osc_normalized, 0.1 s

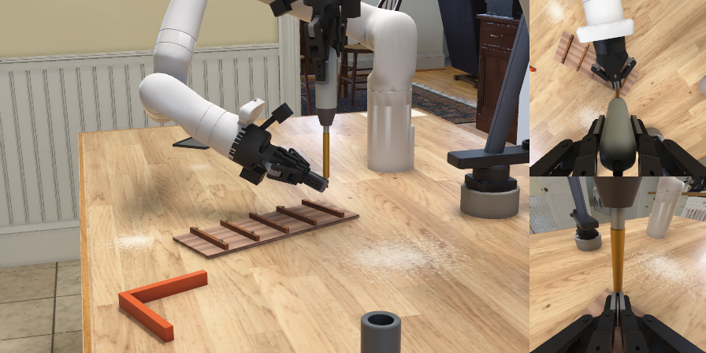R 310 -45 72, -78 45 -44, 50 87 0, 2. L 289 -33 266, 0 0 -100, -62 -78 0, 36. Camera 678 1230 450, -21 -94 -27, -97 22 -3

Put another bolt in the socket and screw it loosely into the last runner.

[0.000, 0.000, 0.000, 0.000, 0.000, 0.000, 1.00, 0.000, 0.000, 0.000, 0.001, -0.002, -0.098, 0.40]
